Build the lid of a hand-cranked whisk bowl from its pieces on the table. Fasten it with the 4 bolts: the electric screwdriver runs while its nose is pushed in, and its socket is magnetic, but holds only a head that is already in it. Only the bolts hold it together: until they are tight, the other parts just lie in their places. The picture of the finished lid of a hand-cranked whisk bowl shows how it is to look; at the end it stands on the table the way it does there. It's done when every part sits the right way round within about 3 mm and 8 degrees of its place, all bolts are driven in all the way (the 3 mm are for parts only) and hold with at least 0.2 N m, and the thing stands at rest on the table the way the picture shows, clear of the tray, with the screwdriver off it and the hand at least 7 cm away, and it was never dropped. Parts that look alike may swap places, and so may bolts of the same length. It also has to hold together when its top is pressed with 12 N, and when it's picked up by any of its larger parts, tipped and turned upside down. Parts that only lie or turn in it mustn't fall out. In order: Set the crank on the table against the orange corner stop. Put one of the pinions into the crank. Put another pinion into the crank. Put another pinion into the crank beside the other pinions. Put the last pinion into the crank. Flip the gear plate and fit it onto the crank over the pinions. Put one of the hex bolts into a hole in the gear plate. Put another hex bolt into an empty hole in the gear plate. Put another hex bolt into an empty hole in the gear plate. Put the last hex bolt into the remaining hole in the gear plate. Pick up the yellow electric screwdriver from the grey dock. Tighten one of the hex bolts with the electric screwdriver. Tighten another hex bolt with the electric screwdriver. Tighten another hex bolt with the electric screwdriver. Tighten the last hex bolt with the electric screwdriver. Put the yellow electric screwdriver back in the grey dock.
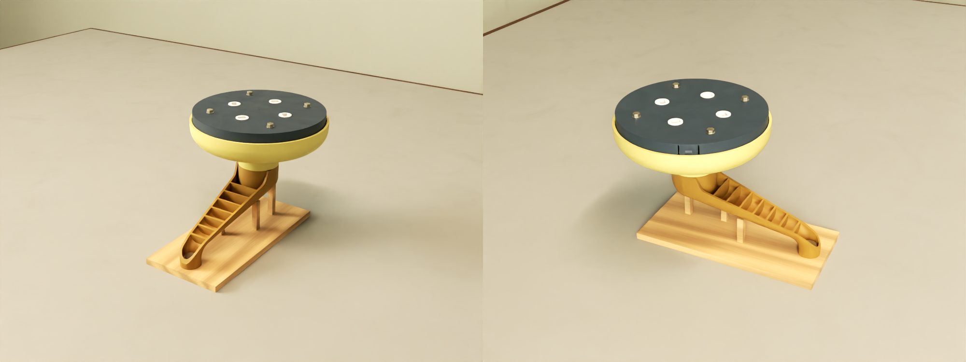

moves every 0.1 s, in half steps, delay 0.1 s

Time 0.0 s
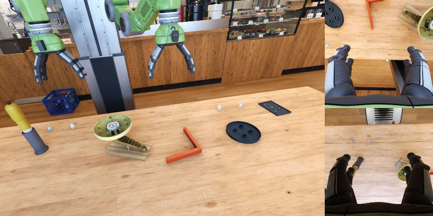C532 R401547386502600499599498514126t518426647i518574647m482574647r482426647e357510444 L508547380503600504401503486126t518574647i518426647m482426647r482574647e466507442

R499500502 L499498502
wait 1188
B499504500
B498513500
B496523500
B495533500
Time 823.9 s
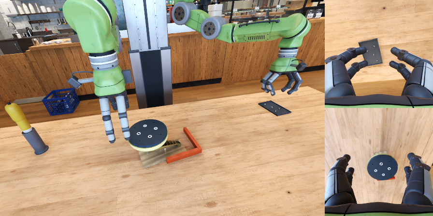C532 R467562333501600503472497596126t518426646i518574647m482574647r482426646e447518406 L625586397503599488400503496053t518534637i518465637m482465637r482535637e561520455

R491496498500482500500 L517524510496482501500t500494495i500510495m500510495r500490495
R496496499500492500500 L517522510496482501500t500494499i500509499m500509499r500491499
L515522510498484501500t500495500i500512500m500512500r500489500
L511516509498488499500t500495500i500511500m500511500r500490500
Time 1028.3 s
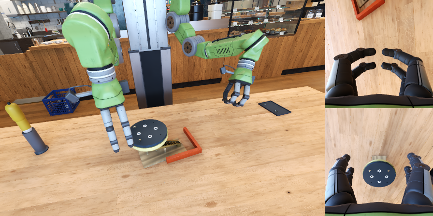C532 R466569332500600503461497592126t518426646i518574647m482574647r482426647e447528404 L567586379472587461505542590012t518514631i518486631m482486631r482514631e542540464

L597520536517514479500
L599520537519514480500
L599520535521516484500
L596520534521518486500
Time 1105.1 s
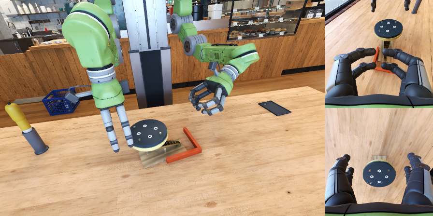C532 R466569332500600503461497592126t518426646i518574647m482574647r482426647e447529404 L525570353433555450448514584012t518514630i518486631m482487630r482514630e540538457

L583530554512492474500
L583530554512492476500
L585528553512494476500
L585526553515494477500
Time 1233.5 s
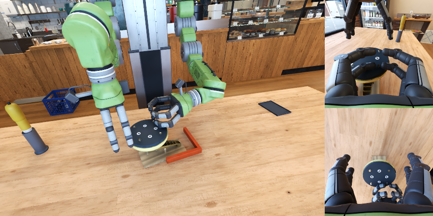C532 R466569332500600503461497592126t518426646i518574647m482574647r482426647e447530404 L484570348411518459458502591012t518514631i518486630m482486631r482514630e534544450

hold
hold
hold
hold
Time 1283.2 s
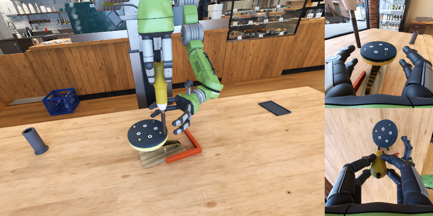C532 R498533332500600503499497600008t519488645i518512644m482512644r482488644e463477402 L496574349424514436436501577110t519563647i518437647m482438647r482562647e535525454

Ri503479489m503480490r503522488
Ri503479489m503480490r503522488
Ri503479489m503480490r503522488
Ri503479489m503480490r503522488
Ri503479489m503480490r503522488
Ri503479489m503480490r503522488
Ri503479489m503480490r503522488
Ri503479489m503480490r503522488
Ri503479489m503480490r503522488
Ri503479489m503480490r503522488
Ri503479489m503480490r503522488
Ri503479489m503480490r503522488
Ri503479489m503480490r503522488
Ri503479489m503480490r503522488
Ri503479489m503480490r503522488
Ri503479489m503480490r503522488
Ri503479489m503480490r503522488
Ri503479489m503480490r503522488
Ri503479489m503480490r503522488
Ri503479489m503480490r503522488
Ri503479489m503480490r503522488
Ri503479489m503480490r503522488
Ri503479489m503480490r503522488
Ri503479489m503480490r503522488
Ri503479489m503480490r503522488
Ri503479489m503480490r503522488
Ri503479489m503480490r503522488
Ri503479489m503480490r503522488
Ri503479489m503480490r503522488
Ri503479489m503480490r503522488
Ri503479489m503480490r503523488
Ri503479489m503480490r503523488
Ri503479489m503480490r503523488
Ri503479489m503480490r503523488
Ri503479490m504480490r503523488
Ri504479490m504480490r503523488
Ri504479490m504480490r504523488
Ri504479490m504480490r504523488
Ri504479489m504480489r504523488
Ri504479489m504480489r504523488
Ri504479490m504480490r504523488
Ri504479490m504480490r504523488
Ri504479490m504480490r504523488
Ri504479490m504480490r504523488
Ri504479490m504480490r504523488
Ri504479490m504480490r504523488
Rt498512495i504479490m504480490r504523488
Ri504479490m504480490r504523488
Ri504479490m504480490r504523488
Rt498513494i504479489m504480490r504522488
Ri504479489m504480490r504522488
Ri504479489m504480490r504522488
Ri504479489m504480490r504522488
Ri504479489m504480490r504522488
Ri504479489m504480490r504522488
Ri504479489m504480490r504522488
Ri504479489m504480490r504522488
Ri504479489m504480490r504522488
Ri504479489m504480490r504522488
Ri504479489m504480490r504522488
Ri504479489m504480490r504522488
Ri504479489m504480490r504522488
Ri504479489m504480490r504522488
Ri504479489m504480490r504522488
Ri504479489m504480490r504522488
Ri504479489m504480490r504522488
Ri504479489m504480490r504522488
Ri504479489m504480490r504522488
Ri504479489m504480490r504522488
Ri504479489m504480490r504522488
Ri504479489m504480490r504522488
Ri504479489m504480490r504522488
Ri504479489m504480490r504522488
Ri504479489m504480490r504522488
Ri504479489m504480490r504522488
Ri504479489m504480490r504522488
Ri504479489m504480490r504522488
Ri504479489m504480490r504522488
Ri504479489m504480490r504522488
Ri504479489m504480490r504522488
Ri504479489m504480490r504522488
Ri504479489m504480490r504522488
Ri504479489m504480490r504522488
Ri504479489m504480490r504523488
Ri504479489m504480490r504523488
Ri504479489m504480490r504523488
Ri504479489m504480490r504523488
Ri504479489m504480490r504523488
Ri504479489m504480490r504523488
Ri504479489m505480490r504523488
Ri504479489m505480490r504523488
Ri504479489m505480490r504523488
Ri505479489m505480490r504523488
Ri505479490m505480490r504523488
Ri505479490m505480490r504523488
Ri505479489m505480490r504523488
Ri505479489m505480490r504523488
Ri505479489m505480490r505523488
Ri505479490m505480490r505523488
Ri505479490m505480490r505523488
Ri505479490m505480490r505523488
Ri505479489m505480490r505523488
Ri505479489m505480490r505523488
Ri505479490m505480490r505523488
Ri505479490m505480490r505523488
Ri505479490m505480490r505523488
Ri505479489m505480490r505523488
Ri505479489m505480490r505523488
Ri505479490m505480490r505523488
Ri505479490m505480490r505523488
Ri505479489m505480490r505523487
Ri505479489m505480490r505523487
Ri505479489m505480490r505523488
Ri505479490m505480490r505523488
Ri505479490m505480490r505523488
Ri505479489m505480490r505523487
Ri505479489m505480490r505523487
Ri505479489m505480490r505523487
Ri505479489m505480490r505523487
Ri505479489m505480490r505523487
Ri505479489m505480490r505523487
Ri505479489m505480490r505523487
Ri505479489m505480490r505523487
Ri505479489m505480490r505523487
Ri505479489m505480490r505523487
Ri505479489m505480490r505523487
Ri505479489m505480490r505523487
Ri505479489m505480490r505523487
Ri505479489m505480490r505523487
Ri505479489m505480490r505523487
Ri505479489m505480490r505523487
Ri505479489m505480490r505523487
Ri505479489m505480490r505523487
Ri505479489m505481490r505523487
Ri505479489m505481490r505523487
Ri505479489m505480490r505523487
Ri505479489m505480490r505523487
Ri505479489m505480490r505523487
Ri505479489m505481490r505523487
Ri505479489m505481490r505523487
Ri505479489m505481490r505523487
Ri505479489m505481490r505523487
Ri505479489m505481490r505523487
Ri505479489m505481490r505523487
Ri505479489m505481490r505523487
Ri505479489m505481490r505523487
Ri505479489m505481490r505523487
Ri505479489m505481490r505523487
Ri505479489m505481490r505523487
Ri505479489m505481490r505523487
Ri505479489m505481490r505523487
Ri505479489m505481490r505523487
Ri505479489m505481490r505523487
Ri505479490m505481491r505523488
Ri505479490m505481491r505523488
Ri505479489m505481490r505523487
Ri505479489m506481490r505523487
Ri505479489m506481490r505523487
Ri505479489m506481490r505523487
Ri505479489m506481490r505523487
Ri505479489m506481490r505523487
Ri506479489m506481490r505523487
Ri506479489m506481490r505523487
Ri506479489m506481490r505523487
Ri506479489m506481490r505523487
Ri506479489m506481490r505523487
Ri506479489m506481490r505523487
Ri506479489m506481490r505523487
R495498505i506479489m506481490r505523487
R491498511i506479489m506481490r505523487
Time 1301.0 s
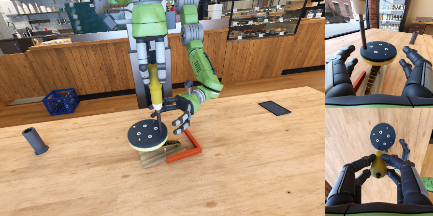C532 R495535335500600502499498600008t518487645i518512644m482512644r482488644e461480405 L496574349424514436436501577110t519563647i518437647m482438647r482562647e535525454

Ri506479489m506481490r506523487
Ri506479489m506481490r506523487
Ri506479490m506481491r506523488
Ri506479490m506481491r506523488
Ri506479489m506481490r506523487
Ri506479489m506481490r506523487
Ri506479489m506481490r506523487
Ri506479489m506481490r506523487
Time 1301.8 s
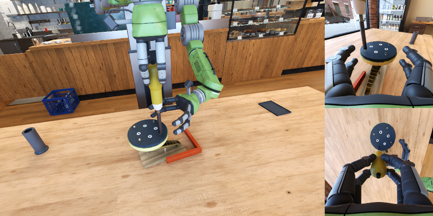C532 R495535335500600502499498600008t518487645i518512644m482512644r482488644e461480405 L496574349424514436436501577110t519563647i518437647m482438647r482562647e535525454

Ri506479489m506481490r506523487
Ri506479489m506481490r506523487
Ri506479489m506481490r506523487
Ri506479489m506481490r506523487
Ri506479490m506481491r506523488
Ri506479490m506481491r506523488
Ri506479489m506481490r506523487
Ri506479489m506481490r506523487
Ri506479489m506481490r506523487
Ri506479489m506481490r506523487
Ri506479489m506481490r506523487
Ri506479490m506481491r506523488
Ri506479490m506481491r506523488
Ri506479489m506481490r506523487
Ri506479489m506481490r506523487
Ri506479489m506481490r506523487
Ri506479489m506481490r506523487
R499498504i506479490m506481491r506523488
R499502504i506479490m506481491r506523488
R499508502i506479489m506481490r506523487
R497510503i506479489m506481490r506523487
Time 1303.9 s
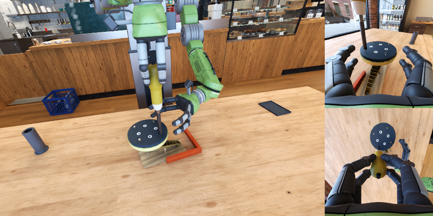C532 R495535335500600502499498600008t518488645i518512644m482512644r482488644e461481405 L496573349424514436436502577110t519563647i518437647m482438647r482562647e535525454

R497510503i506479489m506481490r506523487
Ri506480490m506481491r506523488
Ri506480490m506481491r506523488
R499508502i506480490m506481491r506523488
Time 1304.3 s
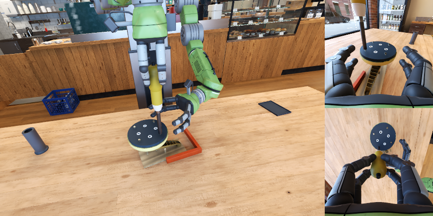C532 R495535335501600502499498600008t518488645i518512644m482512644r482488644e461481405 L496573349424514436436502577110t519563647i518437647m482438647r482562647e535525454

R497510503i506479490m506481491r506523488
R497510505i506480490m506481491r506523488
Ri506480490m506481491r506523488
Ri506480490m506481491r506523488
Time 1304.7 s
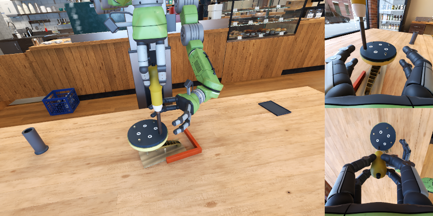C532 R495536335501600502499498600008t518488645i518512644m482512644r482488644e461481405 L496573349424514436436502577110t519563647i518437647m482438647r482562647e535525454

R497510503i506480490m506481490r506523487
Ri506480490m506481490r506523487
Ri506480490m506481490r506523487
R499510502i506480490m506481491r506523488
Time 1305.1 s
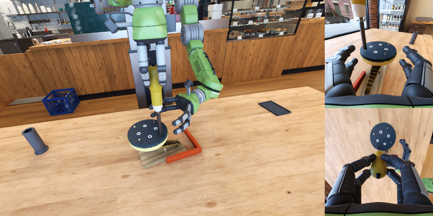C532 R495536335501600502499498600008t518488645i518512644m482512644r482488644e461481405 L496573349424514436436502577110t519563647i518437647m482438647r482562647e535525454

Ri506480490m506481491r506523488
Ri506480490m506481491r506523488
R497512505i506480490m506481490r506523487
Ri506480490m506481490r506523487
Ri506480490m506481490r506523487
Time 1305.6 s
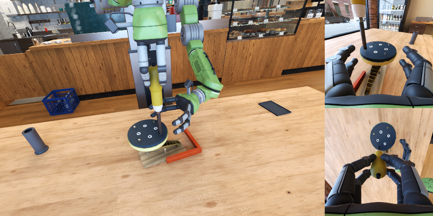C532 R495536335501600502499498600008t518488645i518512644m482512644r482488644e461481405 L496573349424514436436502577110t519563647i518437647m482438647r482562647e535525454

R497510503i506480490m506481490r506523487
Ri506480490m506481490r506523487
R497512503i506480490m506480490r506523487
Ri506480490m506481491r506523488
Ri506480490m506481491r506523488
Ri506480490m507481490r506523487
Ri506480490m507481490r506523487
Ri506480490m507481490r506523487
Ri506480490m507481491r506523488
Ri506480490m507481491r506523488
Ri506480491m507481491r506523488
Ri507480491m507481491r506523488
Ri507480491m507481491r506523488
Ri507480490m507481490r506523487
Ri507480490m507481490r506523487
Ri507480491m507481491r506523488
Ri507480490m507481491r506523487
Ri507480490m507481491r506523487
Ri507480491m507481491r506523488
Ri507480491m507481491r506523488
Ri507480490m507481491r506523487
Ri507480491m507481491r506523488
Ri507480490m507481491r506523487
Ri507480490m507481491r506523487
Ri507480490m507481491r506523487
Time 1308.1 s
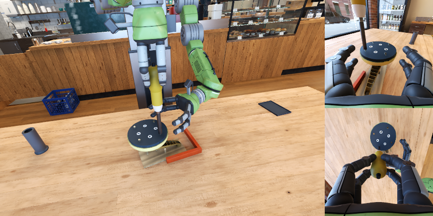C532 R495536335501600502499498600008t518488644i518512644m482512644r482488644e461481405 L496573349424514436436502577110t519563647i518437647m482438647r482562647e535525454

Ri507480490m507481491r506523487
Ri507480490m507481491r507523487
Ri507480490m507481491r507523487
Ri507480490m507481491r507523487e499462502
Ri507480490m507481491r507523487 Le499500498
Ri507480491m507481491r507523488
Ri507480491m507481491r507523488
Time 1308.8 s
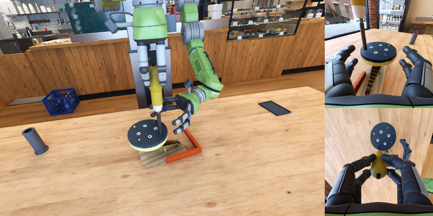C532 R495536335501600502499498600008t518488644i518513644m482512644r482488644e461477405 L496574349424514437436501577110t519563647i518437647m482438647r482562647e535525454

Rt500513494m500480491r500520491
hold
Rm500480490r500520490
Rr500521490
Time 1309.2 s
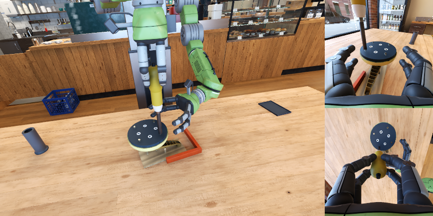C532 R495536335501600502499498600008t519488644i518512644m482511644r482488644e461477406 L496573349424514436436502577110t519563647i518437647m482438647r482562647e535525454

hold
R497510505
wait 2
R497512503
hold
R497512505
hold
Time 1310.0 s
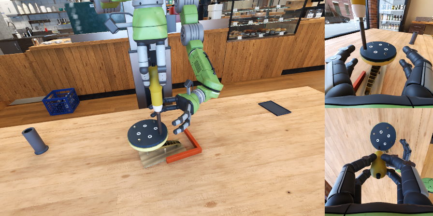C532 R495536335501600502499498600008t519488644i518512644m482511644r482488644e461477406 L496573349424514436436502577110t519563647i518437647m482438647r482562647e535525454

hold
Re501492498
Le501500498
Rm501481491r501521490
Ri501480491m501481491r501521490
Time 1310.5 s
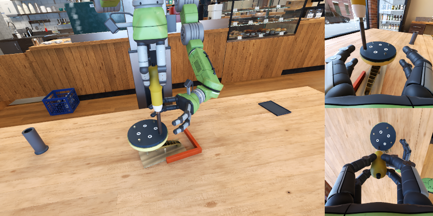C532 R495536335501600502499498600008t519488644i518512644m482511644r482488644e461476406 L496574349424514437436502577110t519563647i518437647m482438647r482562647e535525454

R498512501i501480491m501481491r501521490
R498510499i501480491m501481491r501521490
R499510502i501480491m501481491r501521490
R502510506i501480491m501481491r501521490
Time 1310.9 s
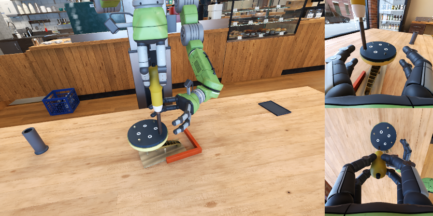C532 R495536334500600502499498600008t520488644i518512644m482511644r482488644e461475405 L496573349424514436436502577110t519563647i518437647m482438647r482562647e535525454

Ri501480491m501481491r501521490
R498510509i501480491m501481491r501521490
Ri501480491m501481491r501521490
R496510507i501479490m501481490r501521489
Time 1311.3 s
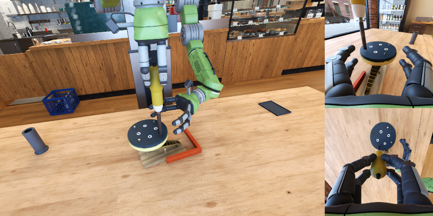C532 R496536335500600502499498600008t519488644i518512644m482511644r482488644e461476406 L496573349424514436436502577110t519563647i518437647m482438647r482562647e535525454

Ri501479490m501481490r501521489
R493510506i501479491m501481491r501521490
R493510504t498512495i501479491m501481491r501521490
R492510502i501479491m501481491r501521490
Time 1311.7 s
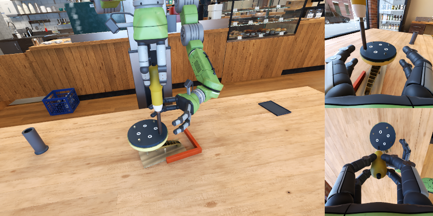C532 R495536335500600502499498600008t519489644i518513644m482511644r482488644e461476406 L496573349424514436436502577110t519563647i518437647m482438647r482562647e535525454

R494510500i501479490m501481490r501521489
R496512499i501479490m501481491r501521490
R498510499i501479490m501481491r501521490
R500510500i501479490m501481491r501521490
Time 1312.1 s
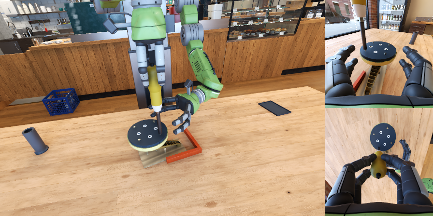C532 R495536335501600502499498600008t519488644i518512644m482511644r482488644e461476405 L496573349424514436436502577110t519563647i518437647m482438647r482562647e535525454

R501510502i501479490m502481491r501521489
R501510504i502479490m502481491r502522489
R500510506i502480490m502481491r502522489
R498510507i502480490m502481491r502522489
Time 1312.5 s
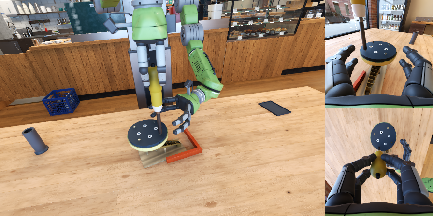C532 R495536334501600502499498600008t519488645i518512644m482511644r482488644e461475405 L496573349424514436436502577110t519563647i518437647m482438647r482562647e535525454

R498508507i502479490m502481491r502521489
Ri502479490m502481491r502521489
R497510505i502479490m502481491r502521489
Ri502479490m502481491r502521489
Ri502479490m502481491r502521489
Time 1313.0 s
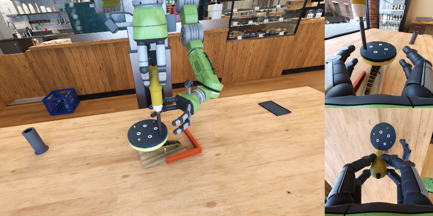C532 R495536335501600502499498600008t519488644i518512644m482511644r482488644e461476406 L496573349424514436436502577110t519563647i518437647m482438647r482562647e535525454

Ri502479490m502481491r502521489
Ri502479490m502481491r502521489
Ri502479490m502481491r502521489
Rt498513494i502479490m502481491r502521489e501488498
Ri502479490m502481491r502521489 Le501498498
Ri502479490m502481491r502521489
R497508505i502479490m502481491r502521489
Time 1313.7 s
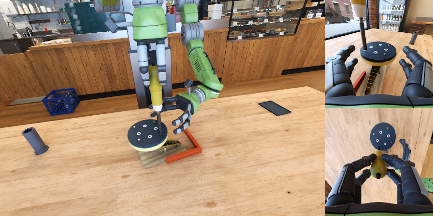C532 R495536335501600502499498600008t519488644i518512644m482511644r482488644e461474406 L496574349424514436436502577110t519563647i518437647m482438647r482562647e535525454

R497504503i502479490m502481491r502521489
R497500503i502479490m502481491r502521489
R497496503i502479490m502481491r502521489e501508496
R497494503i502479490m502481491r502521489
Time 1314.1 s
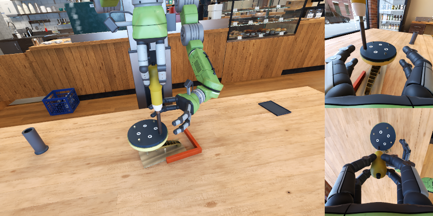C532 R495535335501600502499498600008t519488644i518512644m482511644r482488644e461474406 L496573349424514436436502577110t519563647i518437647m482438647r482562647e535525454

R499492502i502479490m502481491r502521489e503508495
R500490500i502479490m502481491r502522489 Le502492493
R505490496i502479490m502481491r502522489e508500490
R509490495i502479490m502481491r502522489
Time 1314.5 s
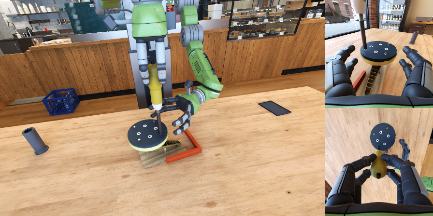C532 R495534334500600503499497600008t519488644i518512644m482511644r482488644e461475405 L496573349424514436436501577110t519563647i518437647m482438647r482562647e535525454

R508496498i502479490m502481491r502522489e509504487
R506494498i502479490m502481491r502522489 Le502492491
R502496499i502479490m502481491r502522489
Rt498512494i502479489m502481490r502522488
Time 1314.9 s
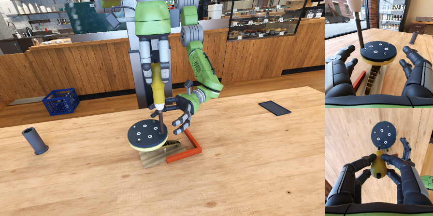C532 R497534333500600503499497600008t519488644i518512644m482511644r482488644e462476404 L496574349424514436436501577110t519563647i518437647m482438647r482562647e535526455

Ri502479489m502481490r502522488
Ri502479489m502481490r502521488
Ri502479490m503481491r502521489
Ri502479490m503481491r502521489
Ri503479490m503481491r503521489
Ri503479490m503481491r503521489
Ri503479490m503481491r503521489
Ri503479489m503481490r503521488
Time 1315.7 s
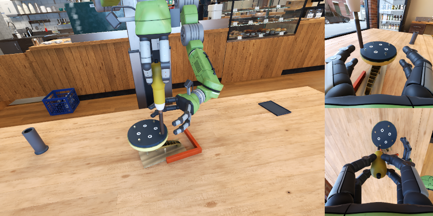C532 R497534333500600503499497600008t519488644i518512644m482511644r482488644e462475404 L496573349424514436436501577110t519563647i518437647m482438647r482562647e535525454

Ri503479489m503481490r503521488
Ri503479490m503481491r503521489
Ri503479490m503481491r503521489
Rt498512495i503479490m503481491r503521489
Ri503479489m503481490r503522489
Ri503479489m503481490r503522488
Ri503479489m503481490r503522488
Ri503479489m503481490r503522488
Ri503479489m503481490r503522488
Ri503479489m503481490r503522488
Ri503479489m503481490r503522488
Ri503479489m503481490r503522488
Ri503479489m503481490r503522488
Ri503479489m503481490r503522488
Ri503479489m503481490r503522488
Ri503479489m503481491r503522489
Ri503479489m503481491r503522489
Ri503479489m503481491r503522489
Ri503479489m503481490r503522488
Ri503479489m503481490r503522488
Ri503479489m503481490r503522488
Ri503479489m503481491r503522489
Ri503478489m503481491r503522489
Ri503478489m503481491r503522489
Ri503479489m503481490r503522488
Ri503479489m503481490r503522488
Ri503479489m503481490r503522488
Ri503479489m503481491r503522488
Ri503479489m503481491r503522488
Ri503478489m503481491r503522488
Ri503478489m503481491r503522488
Ri503478489m503481491r503522488
Ri503479489m503481491r503522488
Ri503479489m504481491r503522488
Ri503478489m504481491r503522488
Ri503478489m504481491r503522488
Ri503478489m504481491r503522488
Ri504478489m504481491r504522488
Ri504478489m504481491r504522488
Ri504478489m504481491r504522488
Ri504478489m504481491r504522488
Ri504478489m504481491r504522488
Ri504478489m504481491r504522488
Ri504478489m504481491r504522488
Ri504478489m504481491r504522488
Ri504478489m504481491r504522488
Ri504478489m504481491r504522488
Ri504478489m504481491r504522488
Ri504478489m504481491r504522488
Ri504478489m504481491r504522488
Ri504478489m504481491r504522488
Ri504478489m504481491r504522488
Ri504478489m504481491r504522488
Ri504478489m504481491r504522488
Ri504478489m504481491r504522488
Ri504478489m504481491r504522488
Ri504478489m504481491r504522488
Ri504478489m504481491r504522488
Ri504478489m504481491r504522488
Ri504478489m504481491r504522488
Ri504478489m504481491r504522488
R495496505i504478489m504481491r504522488
R493498506i504478489m504481491r504522488
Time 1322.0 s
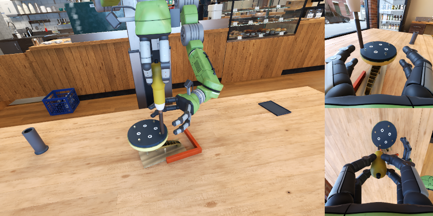C532 R497534333500600503499497600008t519488645i518512644m482511644r482488644e462475404 L496574349424514436436501577110t519563647i518437647m482438647r482562647e535525454

R490500509i504478489m504481491r504522488
R488500509i504478489m504481491r504522488
R490500509i504478489m504481491r504522488
R493500504499500498500i504478489m504481491r504522488
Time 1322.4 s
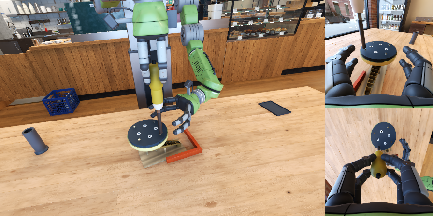C532 R495534334500600502499498600008t519488645i518512644m482511644r482488644e461477405 L496574349424514436436501577110t519563647i518437647m482438647r482562647e535525454

Ri504478489m504481491r504522488
R499498502i504478489m504481491r504522488
Ri504478489m504481491r504522488
Ri504478489m504481491r504522488
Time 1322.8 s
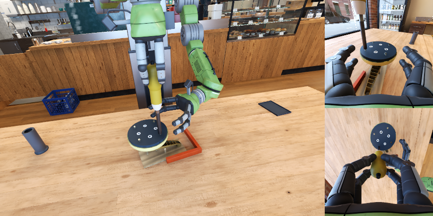C532 R495535334501600502499498600008t519488645i518512644m482511644r482488644e461477405 L496574349424514436436501577110t519563647i518437647m482438647r482562647e535525454

Rt498511495i504478489m504481491r504522488
Ri504478489m504481491r504522488
Ri504478489m505481491r504523488
Ri504478489m505481491r504523488
Ri504478489m505481491r504523488
Ri504478489m505481491r504523488
Ri504478489m505481491r504523488
Ri504478489m505481491r504523488
Ri505478489m505481491r504523488
Ri505478489m505481491r505523488
Ri505478489m505481491r505523488
Ri505478489m505481491r505523488
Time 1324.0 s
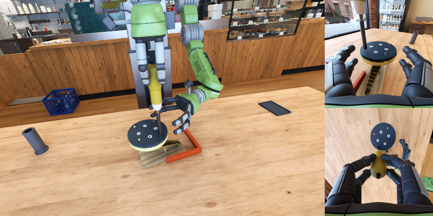C532 R495535335501600502499498600008t519488645i518512644m482511644r482488644e461477405 L496573349424514436436501577110t519563647i518437647m482438647r482562647e535525454

Ri505478489m505481491r505523488
Ri505478489m505481491r505523488
Ri505478489m505481491r505523488
Ri505478489m505481491r505523488
Ri505478489m505481491r505523488
Ri505478489m505481491r505523488
R499500502i505478489m505481491r505523487
R499502502i505478489m505481491r505523487
R497506503i505478489m505481491r505523487
R497508503i505478489m505481491r505523487
